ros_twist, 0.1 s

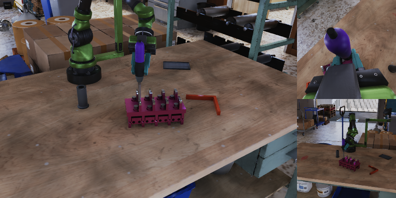R 486 24 220, 55 -46 -70, -65 -76 0, 33. Camera 1270 -463 631, -72 49 -49, 55 84 2

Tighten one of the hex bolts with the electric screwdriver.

twist: {linear: {x: -0.005, y: 0.000, z: -0.005}, angular: {x: 0.00, y: 0.00, z: 0.00}}
gripper: {position: 0.000}
